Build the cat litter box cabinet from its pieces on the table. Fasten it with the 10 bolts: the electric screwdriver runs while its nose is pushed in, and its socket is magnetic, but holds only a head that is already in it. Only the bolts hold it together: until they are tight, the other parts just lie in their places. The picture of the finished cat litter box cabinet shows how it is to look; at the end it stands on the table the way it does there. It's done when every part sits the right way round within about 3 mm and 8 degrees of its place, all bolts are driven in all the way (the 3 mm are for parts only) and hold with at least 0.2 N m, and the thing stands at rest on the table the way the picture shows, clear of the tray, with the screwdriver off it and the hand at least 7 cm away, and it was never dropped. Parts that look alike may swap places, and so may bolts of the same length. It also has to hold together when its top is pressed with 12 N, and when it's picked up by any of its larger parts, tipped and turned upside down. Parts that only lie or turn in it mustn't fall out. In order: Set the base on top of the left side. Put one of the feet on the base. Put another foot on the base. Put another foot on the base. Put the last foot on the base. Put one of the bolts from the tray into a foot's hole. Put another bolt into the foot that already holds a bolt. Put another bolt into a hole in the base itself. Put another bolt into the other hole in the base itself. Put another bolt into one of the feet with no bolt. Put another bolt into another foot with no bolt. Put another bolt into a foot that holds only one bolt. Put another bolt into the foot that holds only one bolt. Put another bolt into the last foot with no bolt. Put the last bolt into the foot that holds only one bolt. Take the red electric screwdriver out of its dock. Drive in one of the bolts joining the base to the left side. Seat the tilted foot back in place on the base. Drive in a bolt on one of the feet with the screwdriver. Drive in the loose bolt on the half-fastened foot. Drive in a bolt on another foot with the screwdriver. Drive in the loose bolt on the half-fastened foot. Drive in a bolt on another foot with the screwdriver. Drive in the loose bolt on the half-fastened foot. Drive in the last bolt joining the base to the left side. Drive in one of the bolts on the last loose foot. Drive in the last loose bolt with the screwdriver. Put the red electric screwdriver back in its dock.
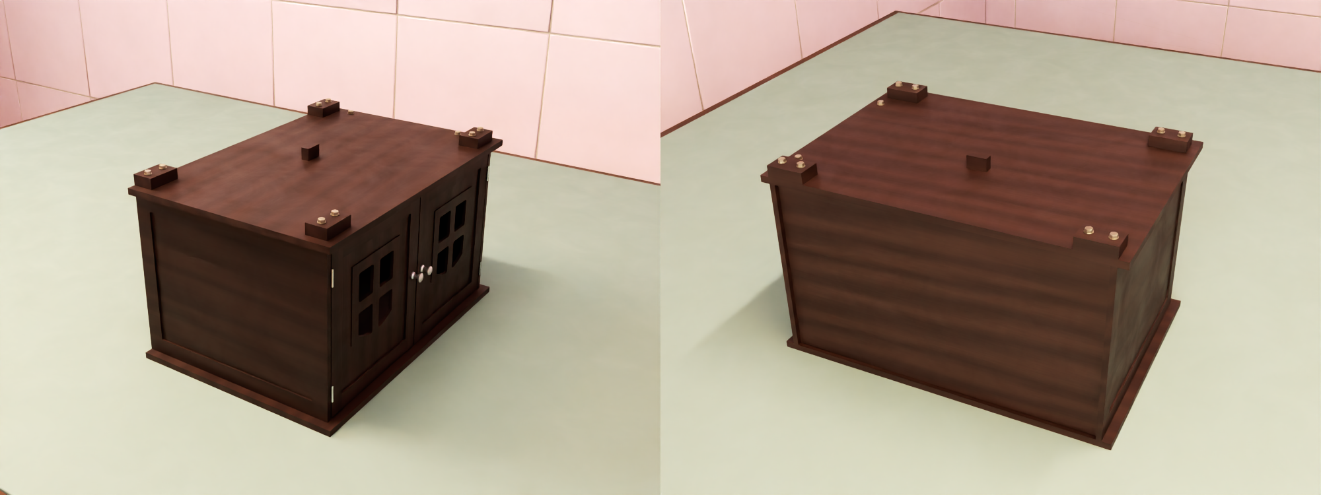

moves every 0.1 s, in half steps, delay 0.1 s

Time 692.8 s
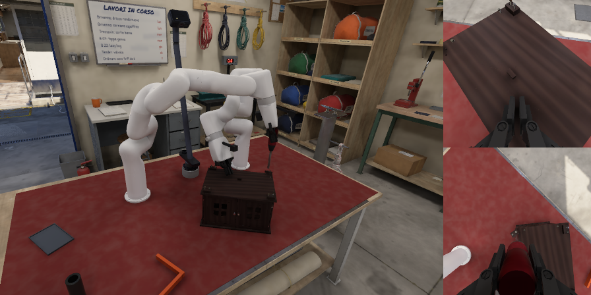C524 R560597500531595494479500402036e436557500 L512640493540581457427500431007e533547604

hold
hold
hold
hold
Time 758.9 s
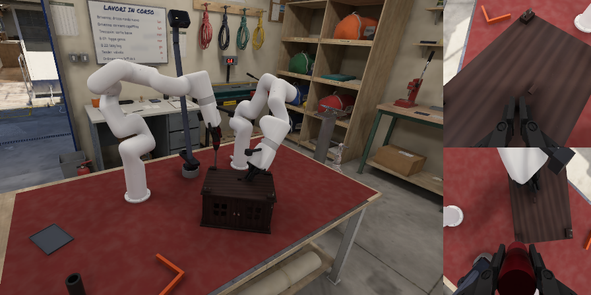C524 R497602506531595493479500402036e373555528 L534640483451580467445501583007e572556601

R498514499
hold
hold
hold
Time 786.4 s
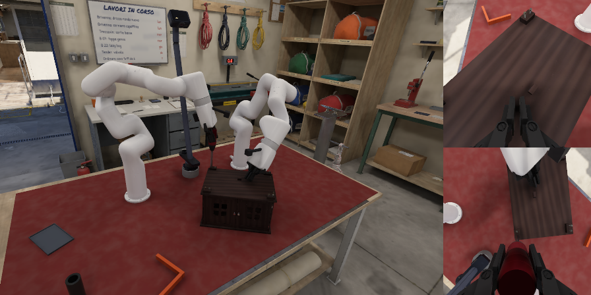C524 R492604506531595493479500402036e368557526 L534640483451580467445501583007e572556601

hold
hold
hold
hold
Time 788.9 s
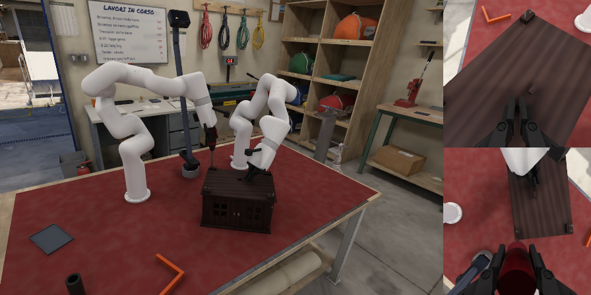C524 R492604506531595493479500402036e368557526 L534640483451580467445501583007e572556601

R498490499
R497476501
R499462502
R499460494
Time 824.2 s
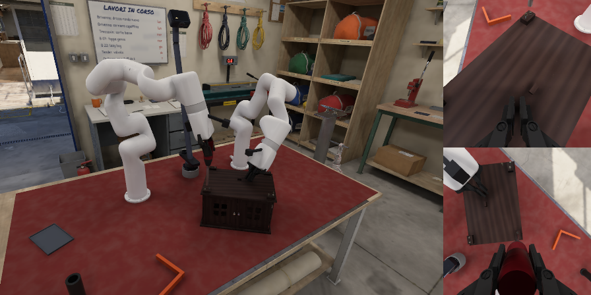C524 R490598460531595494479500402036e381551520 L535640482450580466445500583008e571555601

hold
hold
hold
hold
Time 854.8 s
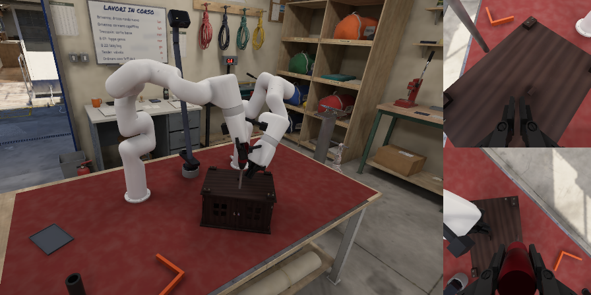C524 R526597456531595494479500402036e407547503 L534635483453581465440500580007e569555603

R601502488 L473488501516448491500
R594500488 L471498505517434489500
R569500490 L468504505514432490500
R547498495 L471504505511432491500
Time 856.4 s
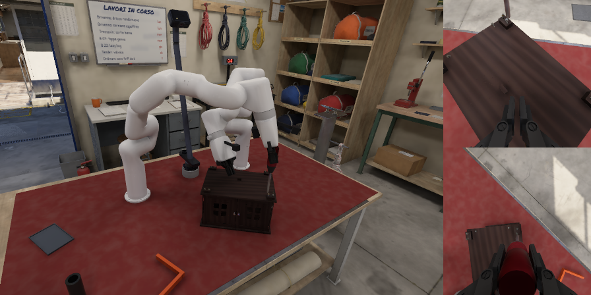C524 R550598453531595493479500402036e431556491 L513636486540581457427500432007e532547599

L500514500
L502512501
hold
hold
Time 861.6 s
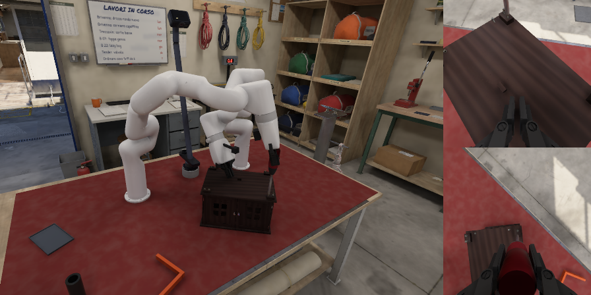C524 R552600453531595493479500402036e432557490 L513638486541581457428500431007e532547598

hold
hold
hold
hold
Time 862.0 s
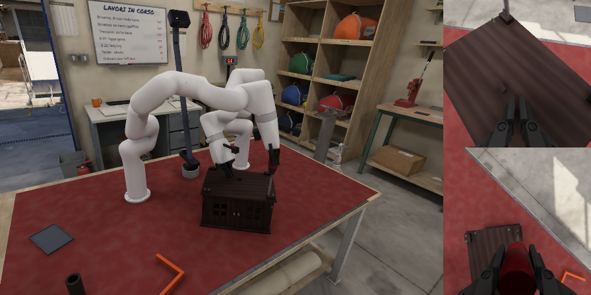C524 R552600453531595493479500402036e432557490 L513638486541581457428500431007e532547598

hold
hold
hold
hold
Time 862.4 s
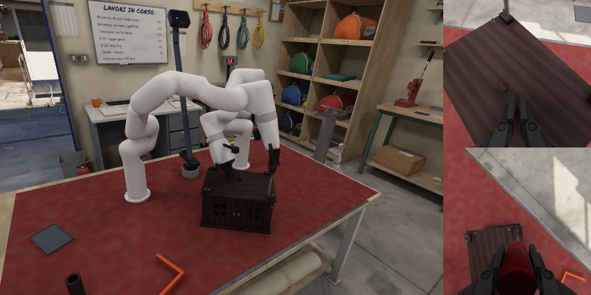C524 R552600453531595493479500402036e432557490 L513638486541581457428500431007e532547598

hold
hold
hold
hold
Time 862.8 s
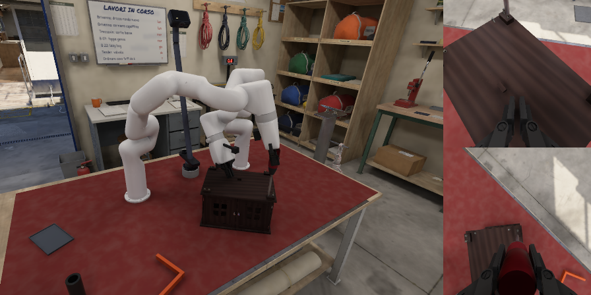C524 R552600453531595493479500402036e432557490 L513638486541581457428500431007e532547598

hold
hold
hold
hold
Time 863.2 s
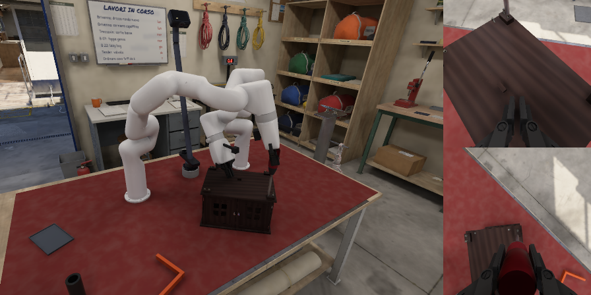C524 R552600453531595493479500402036e432557490 L513638486541581457428500431007e532547598

hold
hold
hold
R501498498
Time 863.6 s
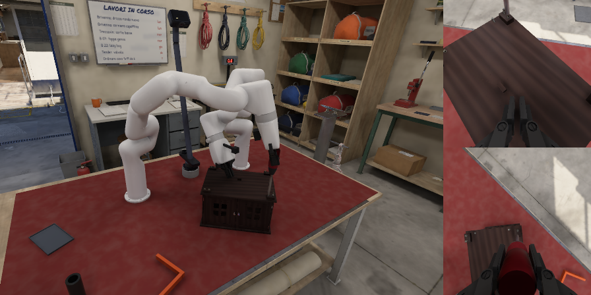C524 R552600453531595493479500402036e432557490 L513638486541581457428500431007e532547598

hold
R501500498
hold
hold
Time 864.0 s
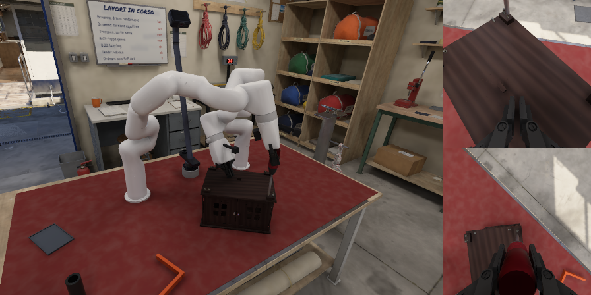C524 R552600453531595493479500402036e432557490 L513638486541581457428500431007e532547598

hold
hold
hold
hold
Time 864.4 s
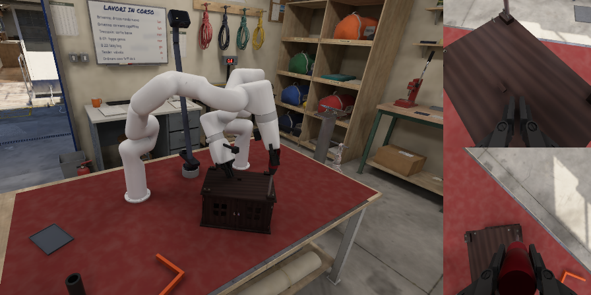C524 R552600453531595493479500402036e432557490 L513638486541581457428500431007e532547598

hold
hold
hold
hold
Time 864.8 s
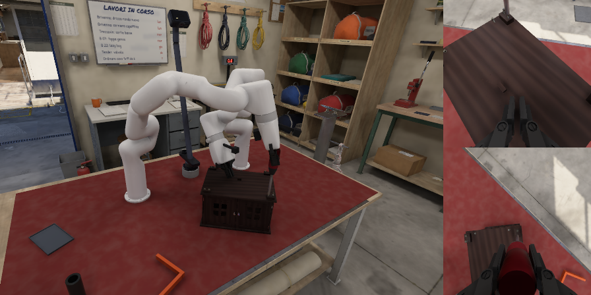C524 R552600453531595493479500402036e432557490 L513638486541581457428500431007e532547598

hold
hold
hold
hold
hold
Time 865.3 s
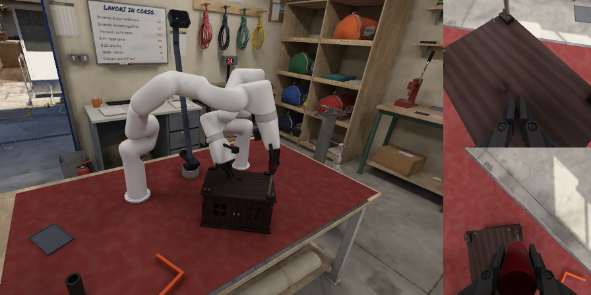C524 R552600453531595493479500402036e432557490 L513638486541581457428500431007e532547598

hold
hold
hold
hold
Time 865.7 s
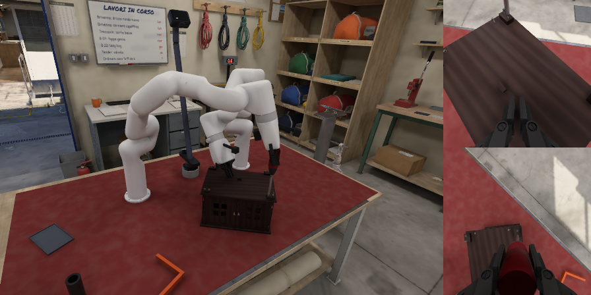C524 R552600453531595493479500402036e432557490 L513638486541581457428500431007e532547598

hold
hold
hold
R500498500
hold
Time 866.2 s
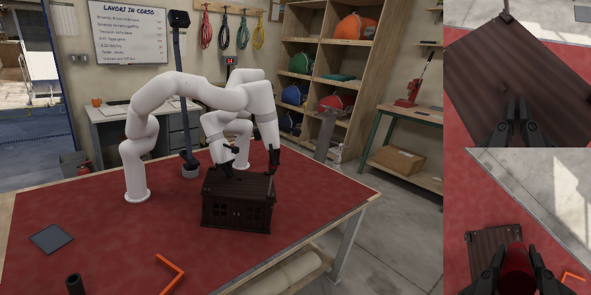C524 R552600453531595493479500402036e432557490 L513638486541581457428500431007e532547598

R501496498
hold
R503496499
R503494499
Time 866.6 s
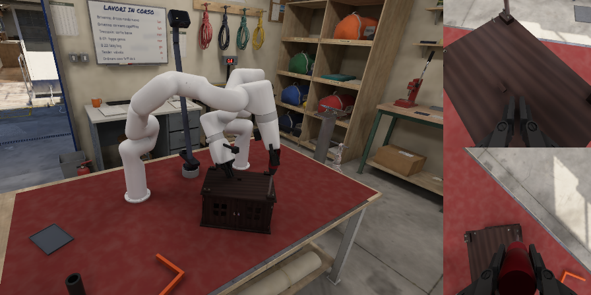C524 R552601453531595493479500402036e433557490 L513638486541581457428500431007e532547598

hold
hold
R500498500
hold
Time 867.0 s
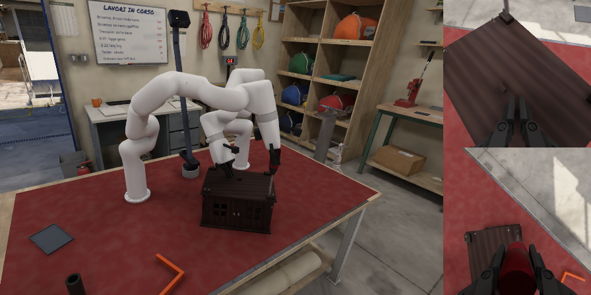C524 R552600453531595493479500402036e433557490 L513638486541581457428500431007e532547598

hold
hold
hold
hold
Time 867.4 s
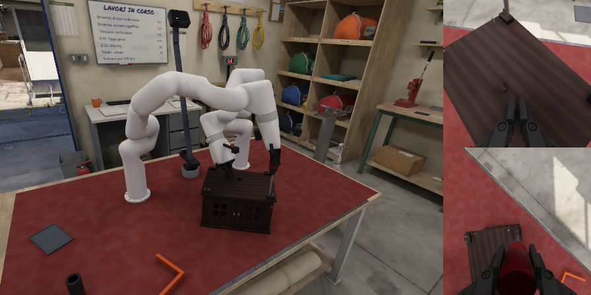C524 R552600453531595493479500402036e433557490 L513638486541581457428500431007e532547598

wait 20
R497502501
R496510502
R494516501
R494524501
R497524501
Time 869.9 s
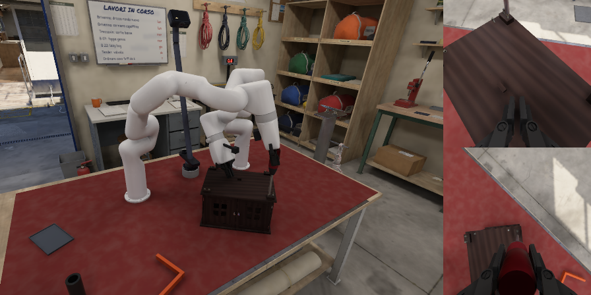C524 R552601453532594493479500402036e431556491 L513638486541581457428500431007e532547598

R497522501
R498522503
hold
hold
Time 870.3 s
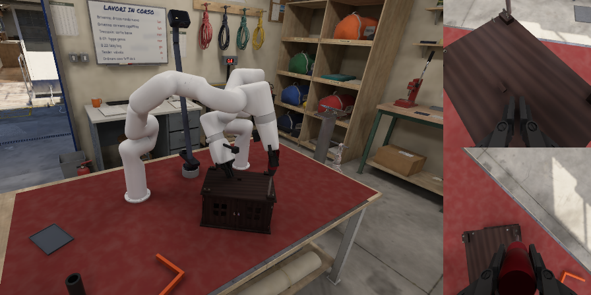C524 R551601453531595493479499402036e431556491 L513638486541581457428500431007e532547598

R503520499
hold
R498518499
hold
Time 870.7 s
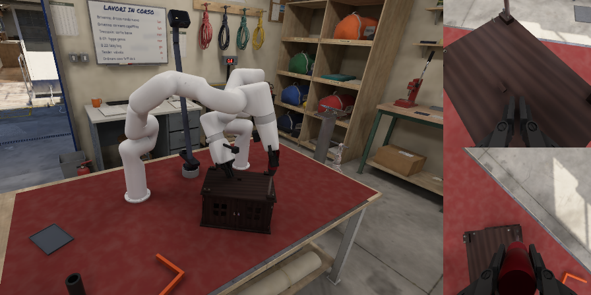C524 R552602453532594493479500402036e431556491 L513638486541581457428500431007e532547598

hold
hold
R498518499
hold
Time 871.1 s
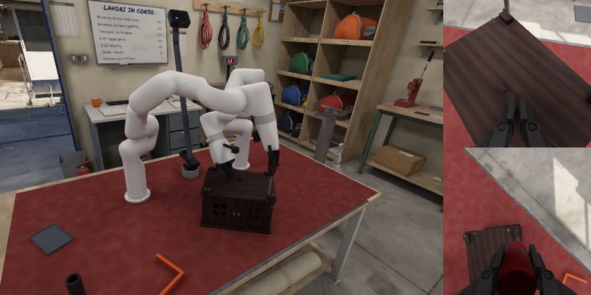C524 R551602453532594493479500402036e431556491 L513638486541581457428500431007e532547598

hold
hold
R499518502
hold
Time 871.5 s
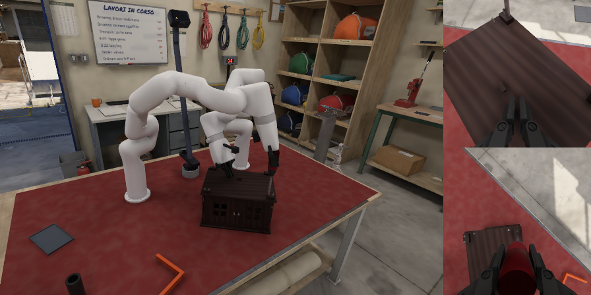C524 R552602453532594493479500402036e431556491 L513638486541581457428500431007e532547598

hold
R498518499
hold
hold
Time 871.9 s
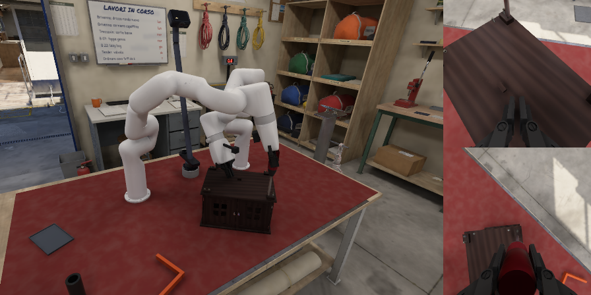C524 R552602453532594493479500402036e431556491 L513638486541581457428500431007e532547598

hold
hold
R497518501
hold
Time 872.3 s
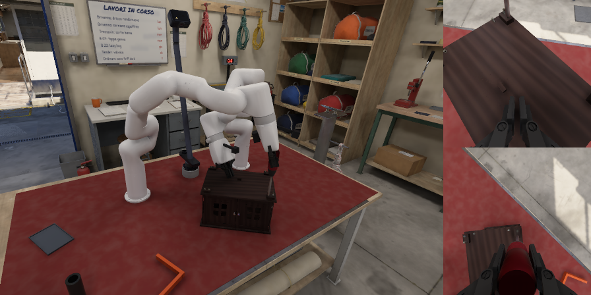C524 R552602453532594493479500402036e431556491 L513638486541581457428500431007e532547598

hold
R500518500
hold
hold
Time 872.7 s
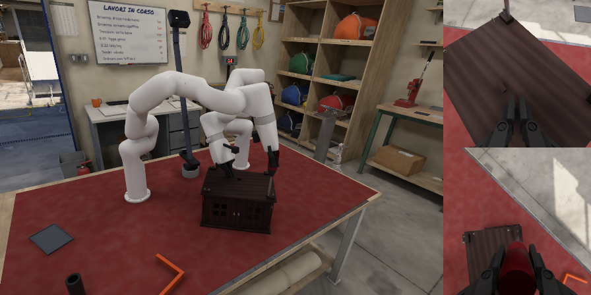C524 R552602453532594493479500402036e431556491 L513638486541581457428500431007e532547598

R497518501
hold
R498518499
hold
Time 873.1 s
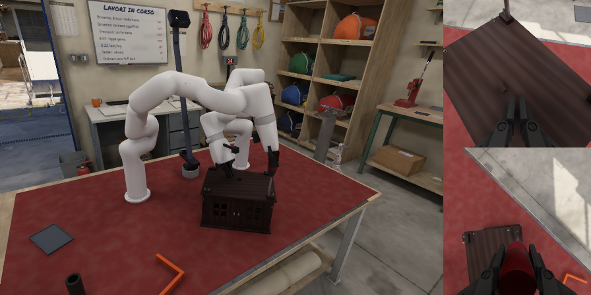C524 R551603453533594493479500402036e431556491 L513638486541581457428500431007e532547598

hold
R497520501
hold
hold
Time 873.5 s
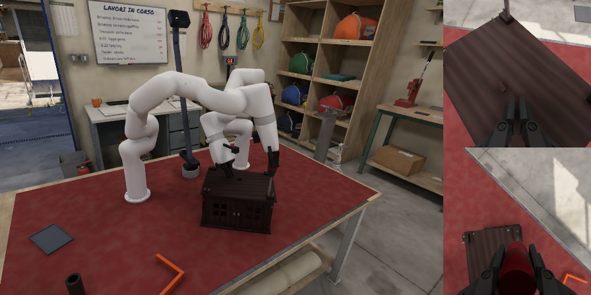C524 R551603453533594493479500402036e431556491 L513638486541581457428500431007e532547598

hold
hold
hold
hold
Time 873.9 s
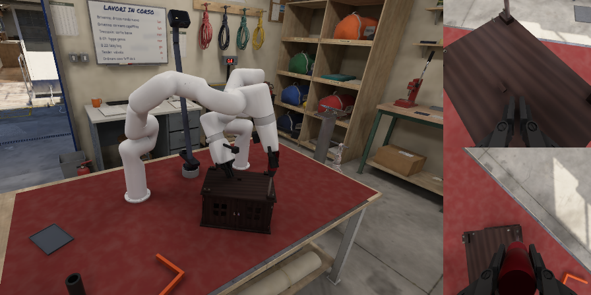C524 R551603453533594493479500402036e431556491 L513638486541581457428500431007e532547598

hold
hold
R500518500
hold
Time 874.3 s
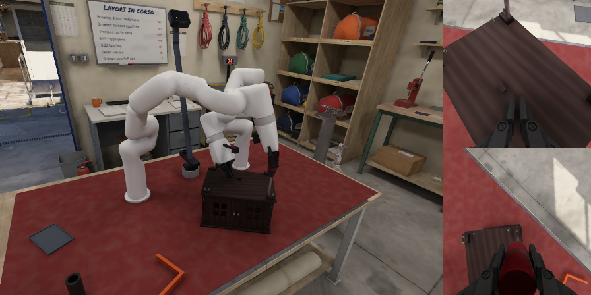C524 R551603453533594493479500402036e431556491 L513638486541581457428500431007e532547598

hold
R497518501
hold
hold
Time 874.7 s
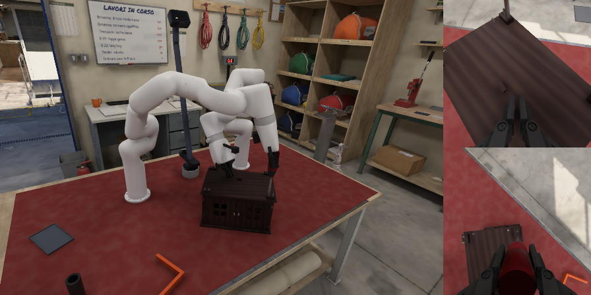C524 R552603453532594493479500402036e431556491 L513638486541581457428500431007e532547598

R498518499
hold
R498520499
hold
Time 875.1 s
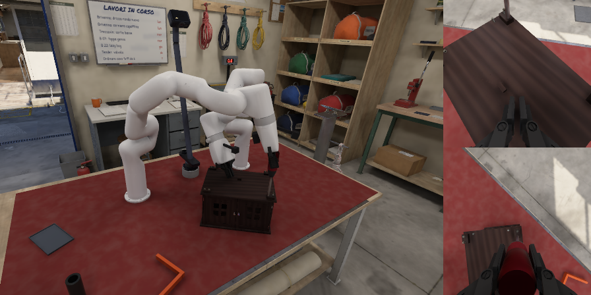C524 R552603453532594493479500402036e431556491 L513638486541581457428500431007e532547598

hold
hold
hold
hold
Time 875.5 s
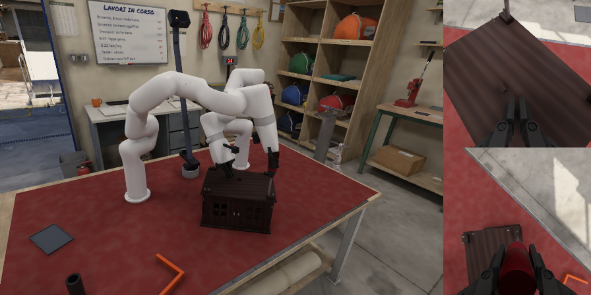C524 R552603453532594493479500402036e431556491 L513638486541581457428500431007e532547598

hold
hold
hold
R497520501
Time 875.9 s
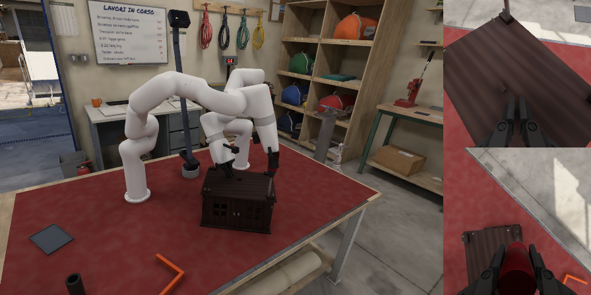C524 R552603453532594493480500402036e431556491 L513638486541581457428500431007e532547598

hold
hold
hold
hold
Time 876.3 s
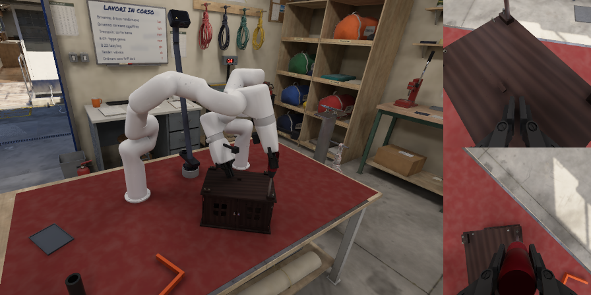C524 R551604453533594493479500402036e431556491 L513638486541581457428500431007e532547598

hold
hold
hold
hold
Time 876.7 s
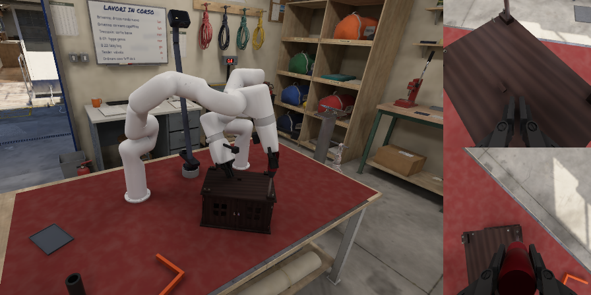C524 R551604453533594493479500402036e431556491 L513638486541581457428500431007e532547598

hold
hold
hold
hold
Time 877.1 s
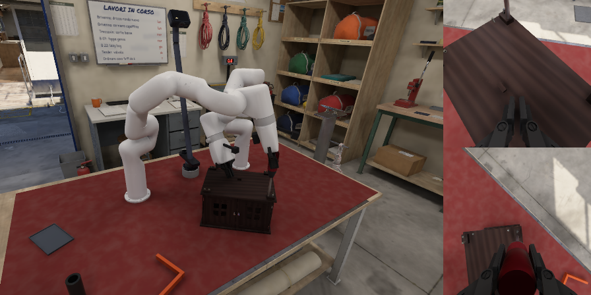C524 R551604453533594493479500402036e431556491 L513638486541581457428500431007e532547598

hold
hold
hold
hold
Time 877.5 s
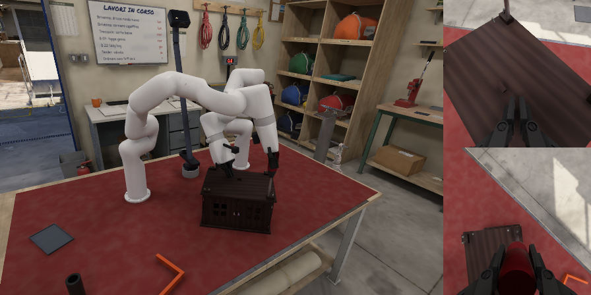C524 R551604453533594493479500402036e431556491 L513638486541581457428500431007e532547598

hold
hold
hold
hold
hold
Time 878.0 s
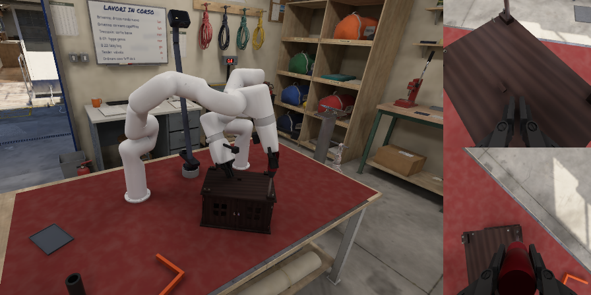C524 R551604453533594493479500402036e431556491 L513638486541581457428500431007e532547598

hold
hold
hold
hold
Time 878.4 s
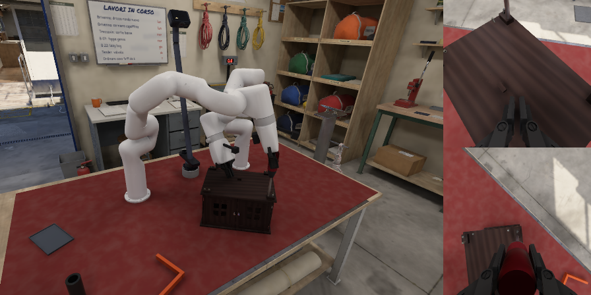C524 R551604453533594493479500402036e431556491 L513638486541581457428500431007e532547598

hold
hold
hold
hold
hold
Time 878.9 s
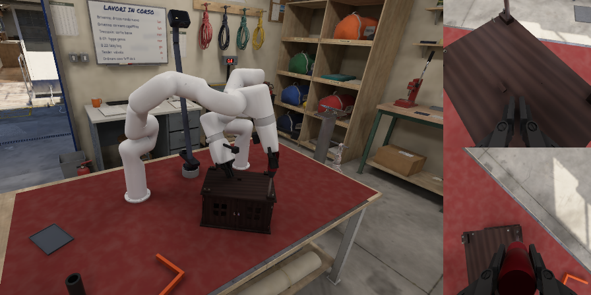C524 R551604453533594493479500402036e431556491 L513638486541581457428500431007e532547598

hold
hold
hold
hold
